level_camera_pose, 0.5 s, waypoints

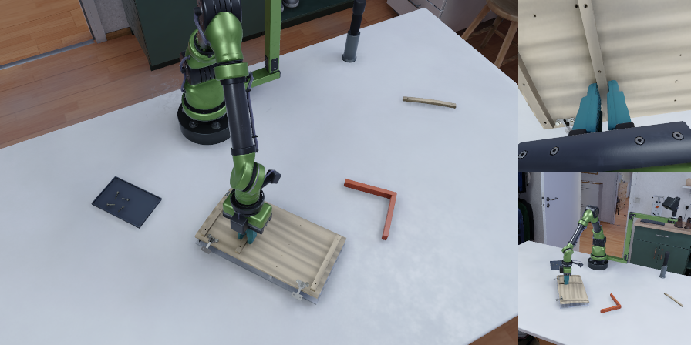R -30 918 492, -2 100 -4, 88 0 -47, 13. Camera 967, 0 81 59, 100 0 0
R492730373498600496588500453013

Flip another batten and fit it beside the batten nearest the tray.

R492729373498600497588500452020
